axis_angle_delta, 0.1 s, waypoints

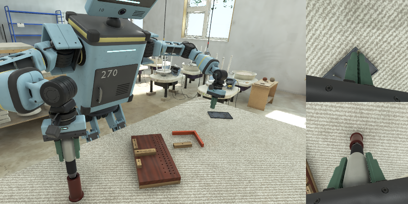R 401 -397 931, 0 0 -100, -41 -91 0, 35. L 409 522 839, 0 -17 -99, -97 24 -4, 2. Base. Camera 907 -564 1303, -64 67 -37, 71 70 4

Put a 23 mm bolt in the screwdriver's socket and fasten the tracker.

right position: 0.0 0.1 2.8; rotation: 0.80 0.23 0.56 0.6; gripper: 0.1
left position: -0.4 -5.3 1.7; rotation: -0.98 0.11 0.17 8.6; gripper: 0.0
base: 0.0 0.0 0.0
